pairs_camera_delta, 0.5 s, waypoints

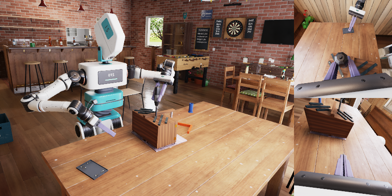R -195 205 1153, 69 61 40, 45 8 -89, 2. L 59 6 1308, -35 91 -22, -83 -20 53, 34. Base. Camera 1457, 4 -95 -30

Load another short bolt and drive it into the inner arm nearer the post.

R: position x=+48 y=-56 z=+39 rotation rx=+12.1 ry=+9.5 rz=-14.5 grip=-2 | L: position x=+0 y=+4 z=+1 rotation rx=+0.1 ry=+0.0 rz=+0.0 grip=-10 | base forward=+0 left=+0 turn_left=+0.0
